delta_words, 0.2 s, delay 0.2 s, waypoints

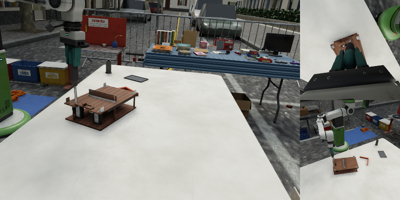R -291 238 974, -2 100 -1, -80 -1 59, 32. Base. Camera 1266, 2 36 93, 100 -7 0

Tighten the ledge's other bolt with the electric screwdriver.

R right 1 up 6 tipaway 0 close 32 B500500500
